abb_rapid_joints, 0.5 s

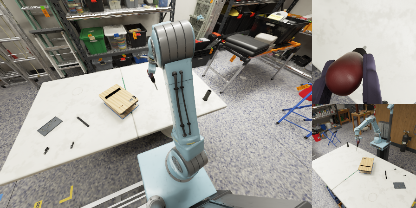R joints -10 26 -21 94 9 60 72, 611 -15 345, 25 15 -96, 91 -37 18, 34. Torso joints 547. Base. Camera 11 159 768, 59 -21 -78, -34 -94 0
MoveAbsJ [-10.3,25.8,-21.4,94.2,9.3,60.0,72.3], vmax, fine, tool0;
g_MoveTo 34.2;
Set_torso [546.5];
Set_base [0.0,0.0,0.0];

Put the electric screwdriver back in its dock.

MoveAbsJ [4.9,27.0,-16.5,89.5,-7.3,73.1,29.9], vmax, fine, tool0;
g_MoveTo 25.0;
